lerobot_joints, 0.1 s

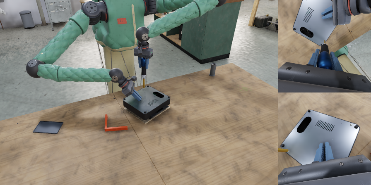R joints 46 56 -68 124 -121 49 4, 654 -130 95, 33 56 -76, 86 -50 0, 7. L joints 107 23 -110 125 -85 71 48, 545 -49 250, 0 0 -100, -77 -64 0, 35. Torso joints 704. Camera 1693 -548 913, -76 31 -57, 39 92 -2
{"right_j1.pos": 46.4, "right_j2.pos": 56.2, "right_j3.pos": -67.7, "right_j4.pos": 123.5, "right_j5.pos": -120.5, "right_j6.pos": 49.4, "right_j7.pos": 3.8, "right_grip.pos": 6, "left_j1.pos": 106.6, "left_j2.pos": 23.3, "left_j3.pos": -110.3, "left_j4.pos": 124.8, "left_j5.pos": -85.0, "left_j6.pos": 70.5, "left_j7.pos": 47.7, "left_grip.pos": 31, "t1.pos": 704.0}

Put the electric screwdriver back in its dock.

{"right_j1.pos": 46.4, "right_j2.pos": 56.1, "right_j3.pos": -67.8, "right_j4.pos": 123.4, "right_j5.pos": -120.6, "right_j6.pos": 49.5, "right_j7.pos": 3.8, "right_grip.pos": 8, "left_j1.pos": 106.7, "left_j2.pos": 23.3, "left_j3.pos": -110.3, "left_j4.pos": 124.8, "left_j5.pos": -84.9, "left_j6.pos": 70.6, "left_j7.pos": 47.7, "left_grip.pos": 0, "t1.pos": 703.8}
